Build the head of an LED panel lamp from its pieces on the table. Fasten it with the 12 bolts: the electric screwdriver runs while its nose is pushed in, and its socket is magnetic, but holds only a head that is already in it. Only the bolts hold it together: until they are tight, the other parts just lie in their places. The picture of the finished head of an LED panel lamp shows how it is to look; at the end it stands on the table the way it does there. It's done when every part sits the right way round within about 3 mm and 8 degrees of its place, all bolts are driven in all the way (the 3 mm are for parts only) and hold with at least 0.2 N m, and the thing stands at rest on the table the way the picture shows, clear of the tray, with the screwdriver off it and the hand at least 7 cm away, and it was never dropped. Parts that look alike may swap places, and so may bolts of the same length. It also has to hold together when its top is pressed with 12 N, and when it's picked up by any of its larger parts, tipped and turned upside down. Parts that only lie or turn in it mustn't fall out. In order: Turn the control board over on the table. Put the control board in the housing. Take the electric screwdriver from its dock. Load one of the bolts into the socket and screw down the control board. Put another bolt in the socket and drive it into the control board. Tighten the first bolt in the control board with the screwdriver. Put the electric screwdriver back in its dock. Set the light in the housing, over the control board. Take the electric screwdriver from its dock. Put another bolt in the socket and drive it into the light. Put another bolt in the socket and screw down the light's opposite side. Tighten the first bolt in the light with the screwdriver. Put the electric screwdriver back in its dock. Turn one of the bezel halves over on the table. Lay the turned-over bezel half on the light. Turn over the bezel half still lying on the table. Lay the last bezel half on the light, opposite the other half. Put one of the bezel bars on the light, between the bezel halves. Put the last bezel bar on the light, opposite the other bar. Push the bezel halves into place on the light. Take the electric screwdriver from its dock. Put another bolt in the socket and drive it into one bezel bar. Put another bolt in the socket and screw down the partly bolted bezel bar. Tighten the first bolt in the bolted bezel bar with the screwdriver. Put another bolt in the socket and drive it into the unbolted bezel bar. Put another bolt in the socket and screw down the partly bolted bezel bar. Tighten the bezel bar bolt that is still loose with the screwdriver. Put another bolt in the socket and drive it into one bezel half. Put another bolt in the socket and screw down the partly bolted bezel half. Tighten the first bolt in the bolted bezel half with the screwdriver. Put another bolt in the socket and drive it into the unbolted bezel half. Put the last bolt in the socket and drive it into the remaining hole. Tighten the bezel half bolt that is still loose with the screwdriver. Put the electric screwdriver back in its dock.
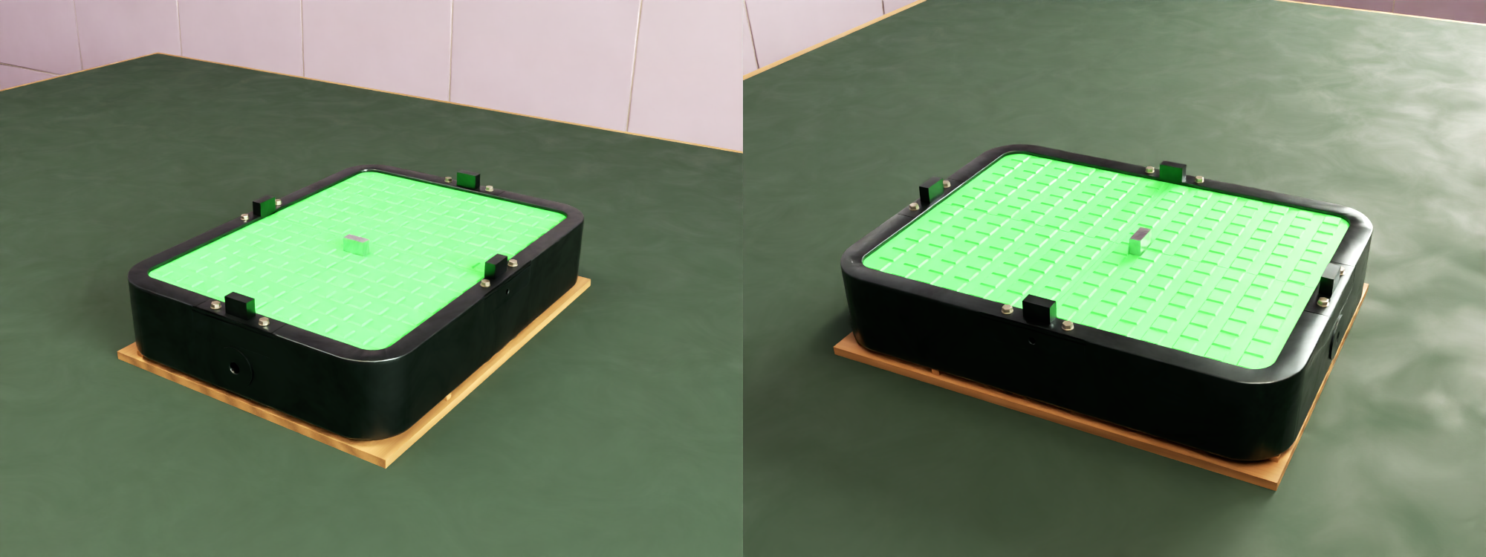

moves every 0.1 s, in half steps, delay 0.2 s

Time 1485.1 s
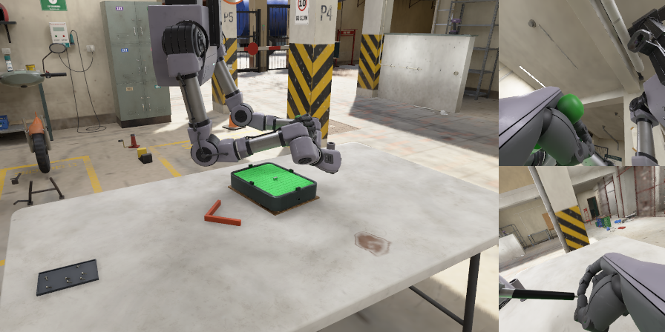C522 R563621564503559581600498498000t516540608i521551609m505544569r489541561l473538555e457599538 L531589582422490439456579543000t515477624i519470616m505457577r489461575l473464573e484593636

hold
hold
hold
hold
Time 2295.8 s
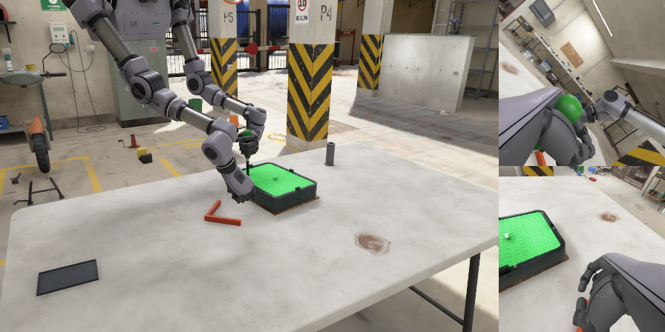C522 R484637526479587544590535475001t516535608i522558610m505544574r489540566l473538559e411549546 L480601560428500431431501572000t515479623i519472614m505457576r489461574l474464572e438561645

R502506499 L500504498
hold
hold
hold
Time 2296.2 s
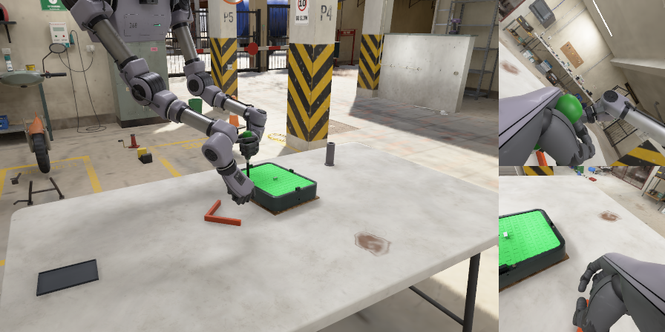C522 R484639526478587544590535475001t516535608i522558610m505544574r489540566l473538559e411550546 L480602560428500431431501572000t515478623i519472614m505457576r489461574l474464572e438562645

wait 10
Li499514487
hold
hold
L501502502i499515487
R500506500e498510501 L501506502e502508500
R500510500 L500510502
Re498512501 L500510502i499515487
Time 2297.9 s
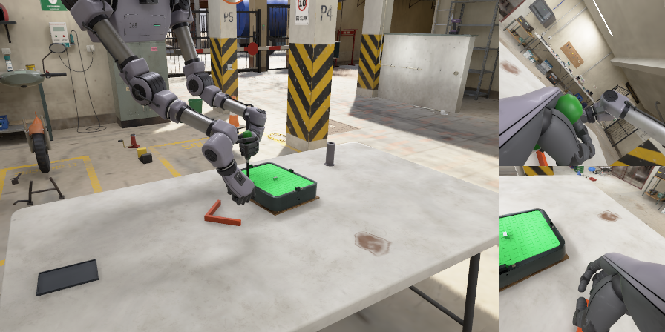C522 R484639526479587544590535475001t516535608i522558610m505544574r489540566l473538559e411550546 L480602560428500431431501572000t515478623i519472614m505457576r489461574l474464572e438562645

hold
R500500502 L500504502t503481496
hold
hold
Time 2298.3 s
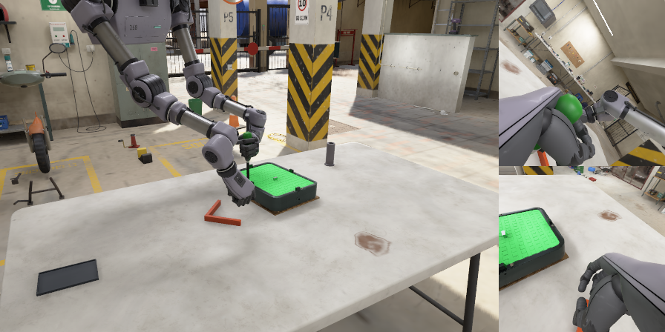C522 R484640526479587544590535475001t516535608i522558610m505544574r489540566l473538559e411552546 L480603559428501431431501572000t515478623i519472615m505457576r489461574l474464572e437564645

Lt504481496
hold
hold
hold
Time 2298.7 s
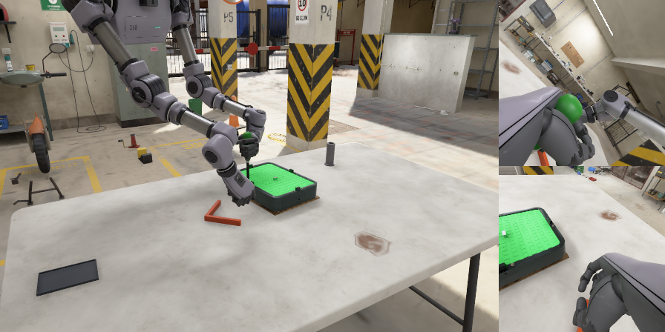C522 R484640526479587544590535475001t516535608i522558610m505544574r489540566l473538559e411552546 L480603559428501431431501572000t515478623i519472615m505457576r489461574l474464572e437564645

hold
hold
hold
hold
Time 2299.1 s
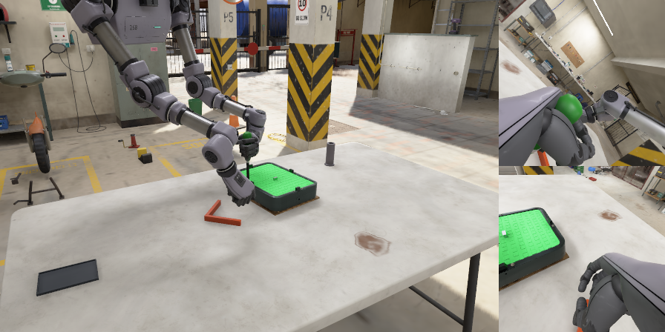C522 R484640526479587544590535475001t516535608i522558610m505544574r489540566l473538559e411552546 L480603559428501431431501572000t515478623i519472614m505457576r489461574l474464572e437564645

hold
hold
hold
hold
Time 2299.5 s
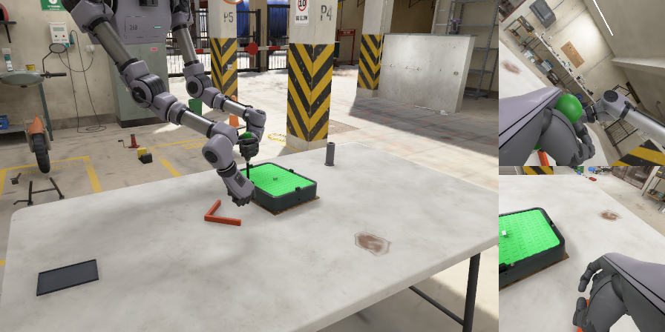C522 R484640526479587544590535475001t516535608i522558610m505544574r489540566l473538559e411552546 L480603559428501431431501572000t515478623i519472614m505457576r489461574l474464572e437564645

hold
L501504502
hold
hold
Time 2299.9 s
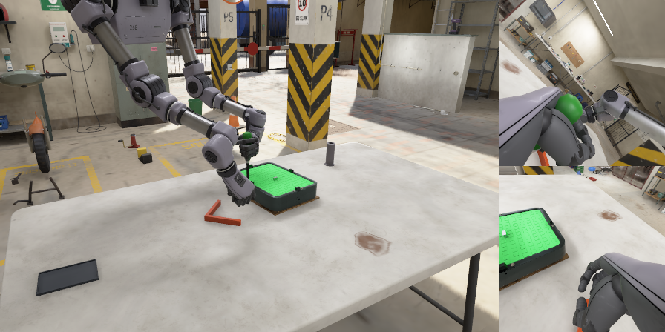C522 R484640526479587544590535475001t516535608i522558610m505544574r489540566l473538559e411552546 L480603559428500431431501572000t515478623i519472614m505457576r489461574l474464572e438564645

L500504502
hold
hold
hold
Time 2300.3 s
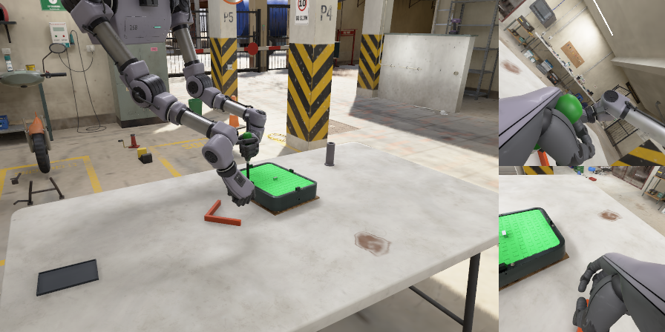C522 R484640526479587544590535475001t516535608i522558610m505544574r489540566l473538559e411552546 L480603559428500431431501572000t515478623i519472614m505457576r489461574l474464572e438564645

L501504502
hold
hold
L500504502
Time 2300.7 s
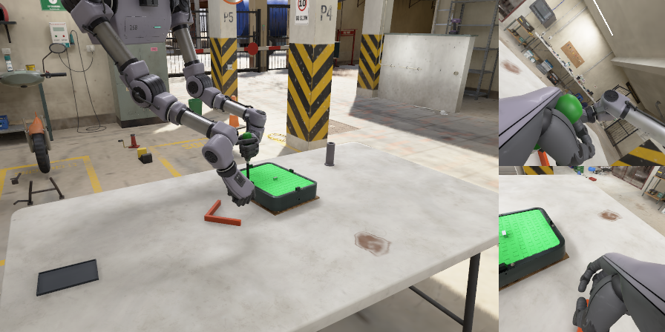C522 R484640526479587544590535475001t516535608i522558610m505544574r489540566l473538559e411552546 L480603559428500431431501572000t515478623i519472614m505457576r489461574l474464572e438564645

hold
hold
hold
L500504502
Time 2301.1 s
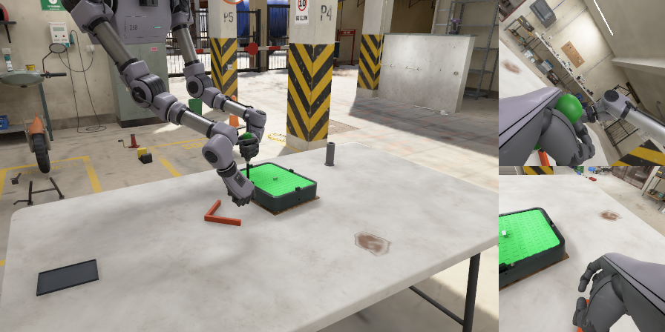C522 R484640526479587544590535475001t516535608i522558610m505544574r489540566l473538559e411552546 L480603559428500431431501572000t515478623i519472614m505457576r489461574l474464572e438564645

hold
hold
L501504502
hold
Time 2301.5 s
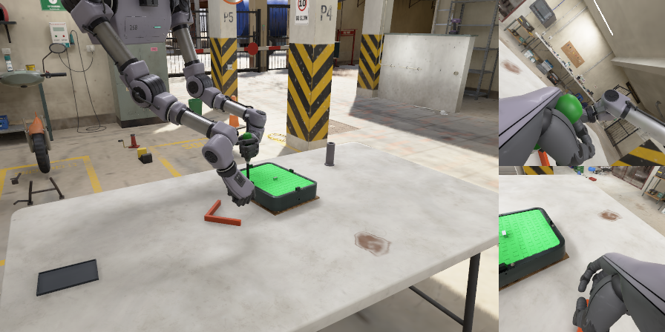C522 R484640526479587544590535475001t516535608i522558610m505544574r489540566l473538559e411552546 L480603559428501431431501572000t515478623i519472614m505457576r489461574l474464572e438564645

L500504502
hold
hold
hold
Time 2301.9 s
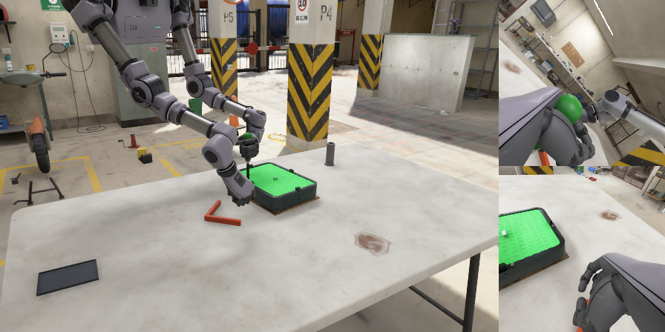C522 R484640526479587544590535475001t516535608i522558610m505544574r489540566l473538559e411552546 L480604559428501431431501572000t515478623i519472614m505457576r489461574l474464572e438563645

hold
hold
hold
hold
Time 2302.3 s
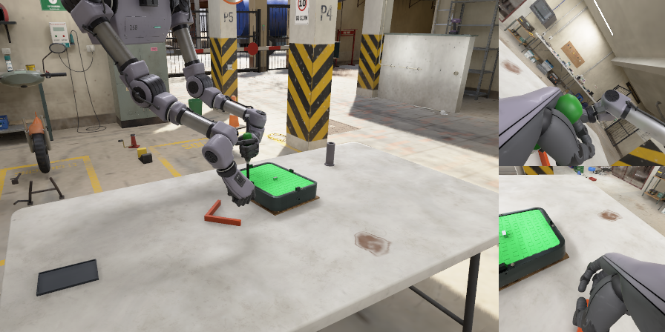C522 R484640526479587544590535475001t516535608i522558610m505544574r489540566l473538559e411552546 L480604559428501431431501572000t515478623i519472614m505457576r489461574l474464572e438563645

hold
hold
hold
hold
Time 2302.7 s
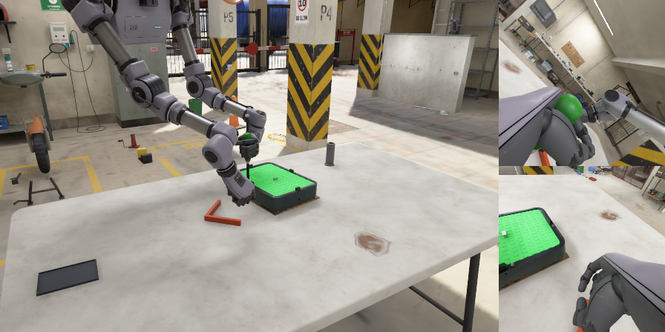C522 R484640526479587544590535475001t516535608i522558610m505544574r489540566l473538559e411552546 L480604559428501431431501572000t515478623i519472614m505457576r489461574l474464572e438563645

hold
hold
hold
hold
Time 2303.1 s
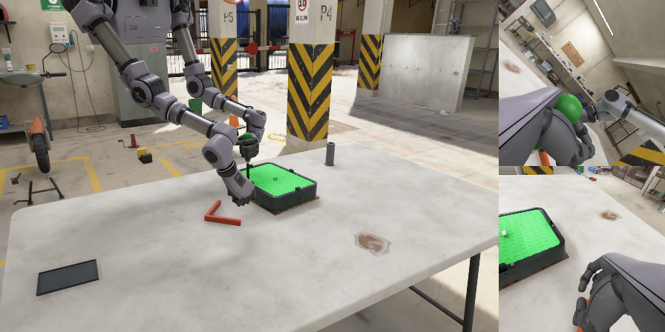C522 R484640526479587544590535475001t516535608i522558610m505544574r489540566l473538559e411552546 L480604559428501431431501572000t515479623i519472614m505457576r489461574l474464572e438563645

R500498500
R500488500e500488500 L499492504e509484498
R500476500e500472500 L499478504e509470498
R500468500e502464499 L501472502e509464498
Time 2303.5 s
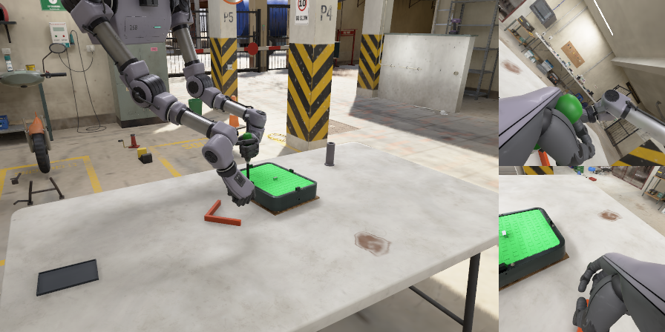C522 R484640526479587544590535475001t516535608i522558610m505544574r489540566l473538559e411551546 L480603559428501431431501572000t515479623i519472614m505457576r489461574l474464572e438563645

R500476500e500474500 L504474499e504474499
R500490500
L498498500
hold
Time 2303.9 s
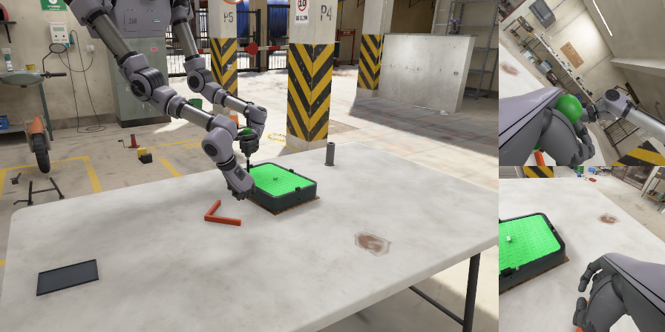C522 R484634526479587544590535475001t516535608i522558610m505544574r489540566l473538559e411546546 L480598560428500431431501572000t515479623i519472614m505457576r489461574l474464572e439557645

hold
hold
hold
hold
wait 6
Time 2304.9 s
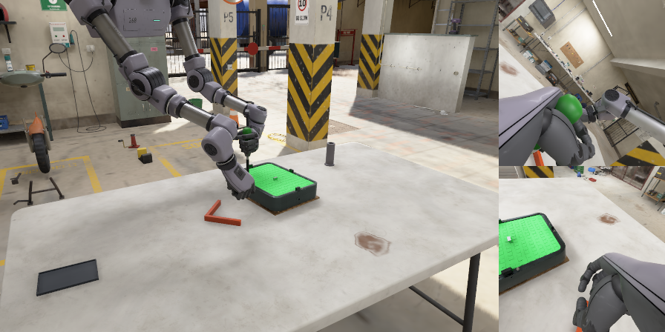C522 R484634526478587544590535475001t516535608i522558610m505544574r489540566l473538559e411546546 L480599560428500431431501572000t515478623i519472614m505457576r489461574l474464572e439557645

hold
Lt505481496
hold
hold
hold
Lt504481496
hold
hold
hold
hold
hold
Li499515487
hold
Li499514487
hold
hold
Li499515487
hold
hold
hold
hold
hold
hold
hold
hold
hold
hold
hold
hold
hold
hold
Li499514487
hold
hold
Li499515487
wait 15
Li499514487
hold
hold
Li499515487
hold
hold
hold
B507497500
B518491501
B526488502
B524489501
B514494500
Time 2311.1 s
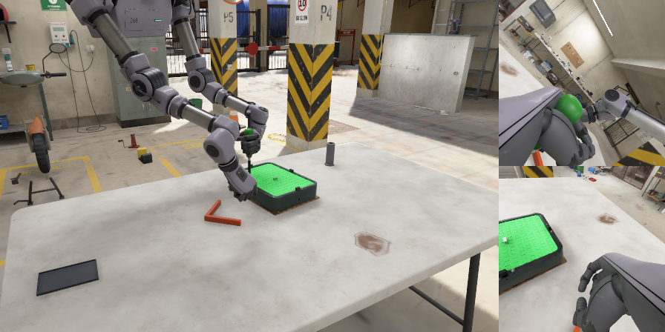C522 R488634521479587544590535475001t516535608i522558610m505544574r489540566l473538559e415546541 L484598554428500431431501572000t515478623i519472614m505457576r489461574l474464572e443557640

hold
hold
hold
hold
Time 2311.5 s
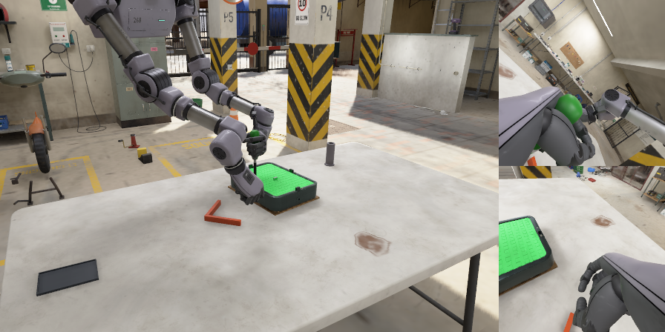C522 R490635518478587544590535475001t516535608i522558610m505544574r489540566l473538559e418546538 L486599552428500431431501572000t515478623i519472614m505457576r489461574l474464572e446557637

hold
hold
hold
Li499514487
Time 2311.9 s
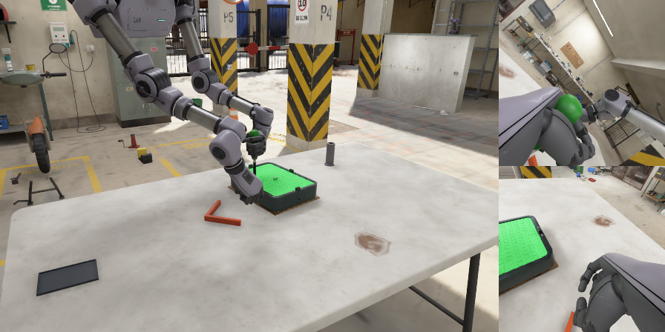C522 R491634518478587544590535475001t516535608i522558610m505544574r489540566l473538559e418546538 L486599552428500431431501572000t515479623i519472614m505457576r489461574l474464572e445557637

hold
hold
Li499515487
hold
hold
hold
hold
hold
hold
hold
hold
hold
hold
hold
hold
hold
hold
hold
Li499514487
hold
hold
Li499515487
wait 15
Li499514487 B499499501
B499498502
hold
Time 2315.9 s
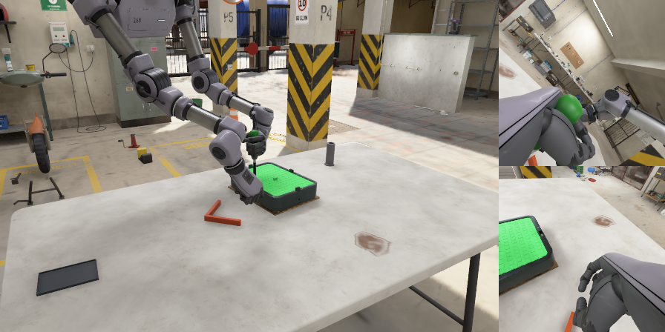C522 R491634518478587544590535475001t516535608i522558610m505544574r489540566l473538559e418546538 L486599552428500431431501572000t515479623i519472614m505457576r489461574l474464572e445557637

Li499515487
hold
hold
hold
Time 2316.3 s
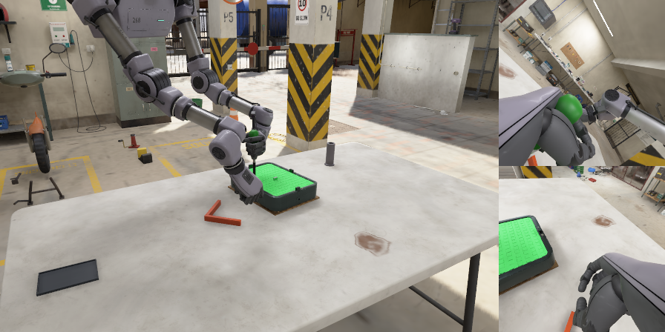C522 R491634518478587544590535475001t516535608i522558610m505544574r489540566l473538559e417546538 L486599552428500431431501572000t515478623i519472614m505457576r489461574l474464572e445557637

hold
hold
hold
hold
hold
hold
hold
hold
hold
hold
hold
hold
Li499514487
hold
hold
Li499515487
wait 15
Li499514487
hold
hold
R500506500e500506500 L500506500i499515487e500506500
R500516500e500516500 L500514500e500516500
R500520500e500522500 L500518500e500522500
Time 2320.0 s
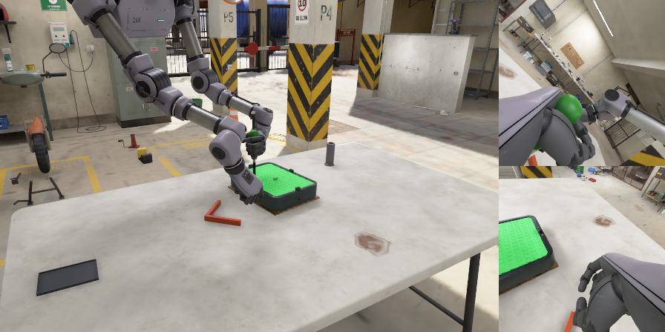C522 R491634518478587544590535475001t516535608i522558610m505544574r489540566l473538559e417546538 L486599552428500431431501572000t515479623i519472614m505457576r489461574l474464572e445558637

R500512500 L500512500
hold
hold
hold
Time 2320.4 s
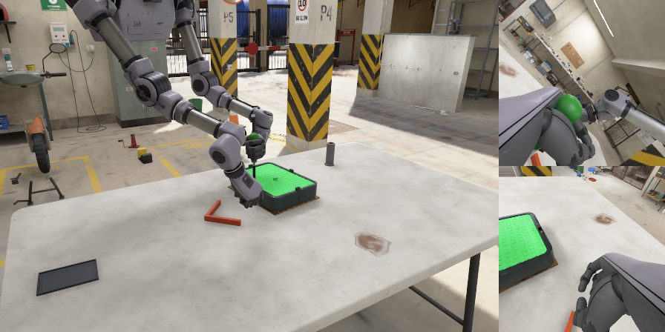C522 R490637518478587544590535475001t516535608i522558610m505544574r489540566l473538559e417549538 L486602552428500431431501572000t515478623i519472614m505457576r489461574l474464572e445560637

hold
hold
hold
hold
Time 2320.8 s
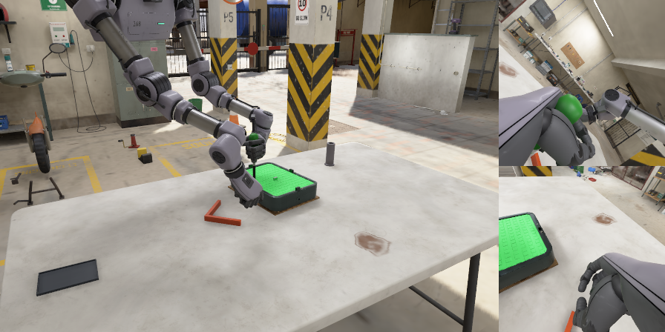C522 R490637518478587544590535475001t516535608i522558610m505544574r489540566l473538559e418549538 L486602552428500431431501572000t515478623i519472614m505457576r489461574l474464572e445560637

hold
hold
hold
hold
hold
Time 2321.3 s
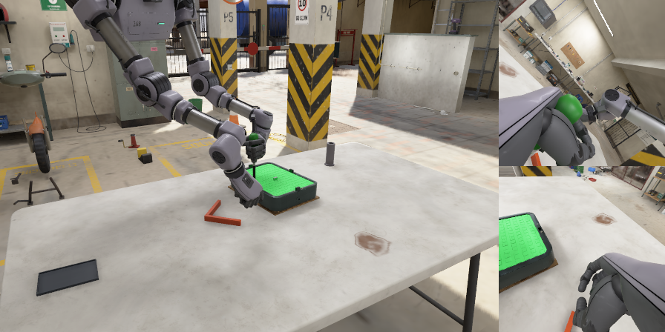C522 R490637518478587544590535475001t516535608i522558610m505544574r489540566l473538559e418549538 L486602552428500431431501572000t515479623i519472614m505457576r489461574l474464572e445560637

Li499514487
hold
hold
L502498500i499515487
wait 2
L500504498
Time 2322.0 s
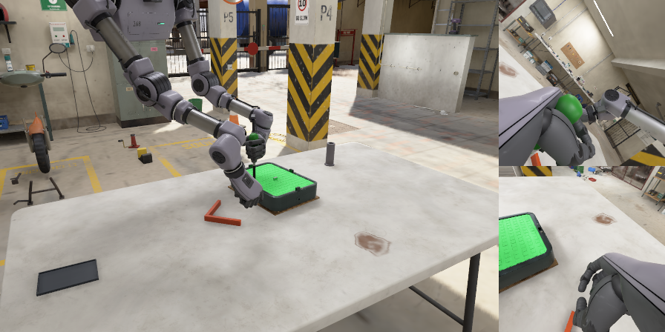C522 R490638518478587544590535475001t516535608i522558610m505544574r489540566l473538559e418549538 L486602552428500431431501572000t515478623i519472614m505457576r489461574l474464572e445560637

L500508498
L500508500
L500508502
L500506502
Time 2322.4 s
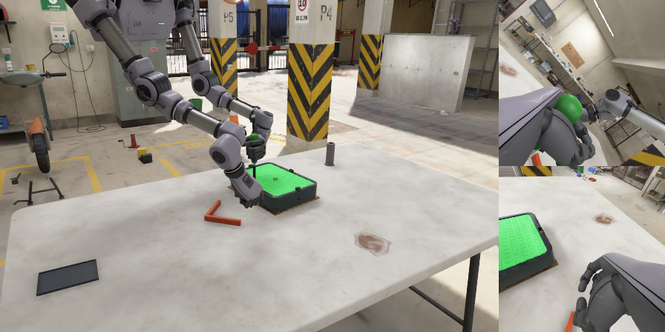C522 R490637518478587544590535475001t516535608i522558610m505544574r489540566l473538559e418549538 L486602551428500431431501572000t515478623i519472614m505457576r489461574l474464572e445560636

hold
hold
L500504502
hold
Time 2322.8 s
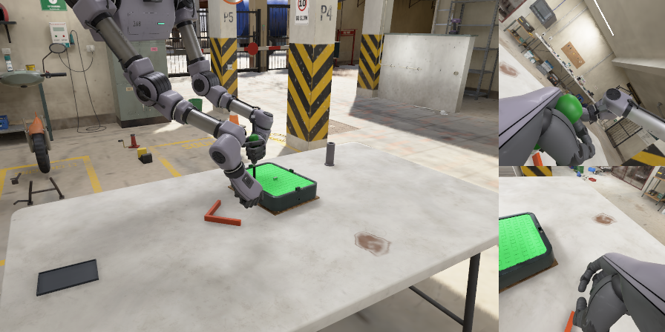C522 R490638518478587544590535475001t516535608i522558610m505544574r489540566l473538559e418549538 L486603551428500431431501572000t515478623i519472614m505457576r489461574l474464572e446560636

L500506502
hold
hold
hold
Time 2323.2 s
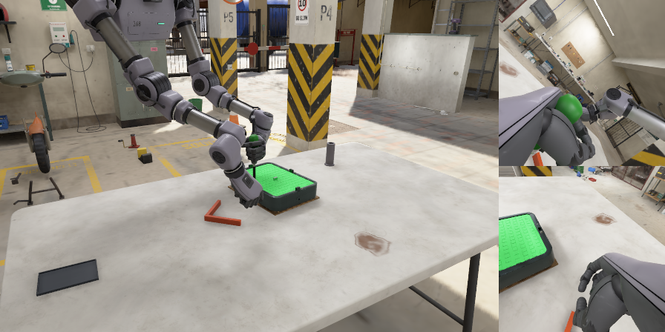C522 R490637518478587544590535475001t516535608i522558610m505544574r489540566l473538559e418549538 L486603551428501431431501572000t515478623i519472614m505457576r489461574l474464572e446560636

Li499514487
hold
L501506502
Li499515487
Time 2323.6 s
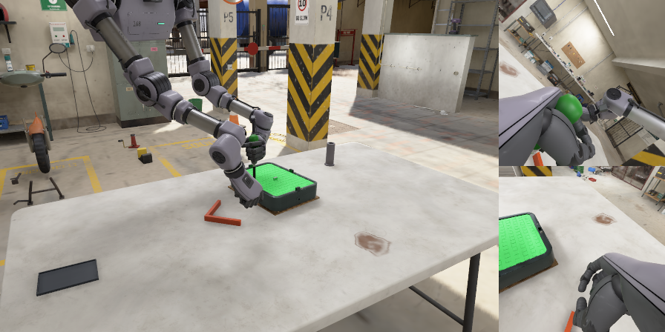C522 R490637518478587544590535475001t516535608i522558610m505544574r489540566l473538559e418549538 L486603551428501430430501572000t515479623i519472614m505457576r489461574l474464572e446560636

hold
L499504504i499514487
hold
hold
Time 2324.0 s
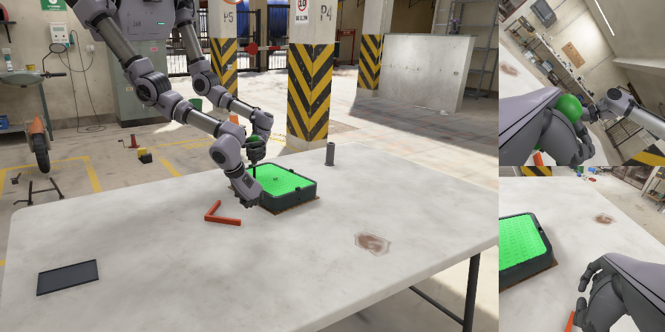C522 R490637518478587544590535475001t516535608i522558610m505544574r489540566l473538559e418549538 L486603551428500430430501572000t515479623i519472614m505457576r489461574l474464572e446560636

L499506504i499515487
hold
hold
Li499515487
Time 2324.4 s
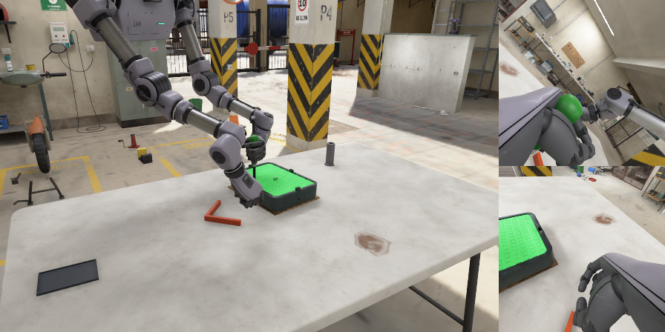C522 R490637518478587544590535475001t516535608i522558610m505544574r489540566l473538559e418549538 L486603551428500430430501572000t515478623i519472614m505457576r489461574l474464572e446560636

hold
hold
L500506502
hold
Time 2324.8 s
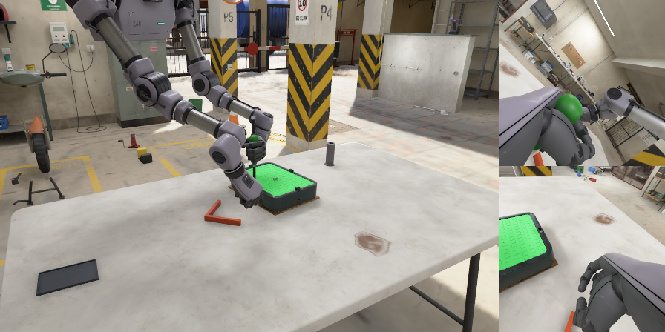C522 R490637518478587544590535475001t516535608i522558610m505544574r489540566l473538559e418549538 L486604551428501430430501572000t515478623i519472615m505457576r489461574l474464572e446560636

hold
hold
hold
hold
